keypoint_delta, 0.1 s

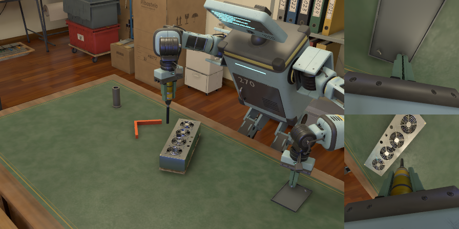R -1 665 1362, 1 100 -2, -78 -1 -63, 32. L 475 903 1120, 0 100 0, -86 0 52, 2. Base. Camera 918, 1 48 88, 100 -2 0

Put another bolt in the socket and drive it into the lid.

R513498500475500480525500520 L499484500504500497496500502 B500500500
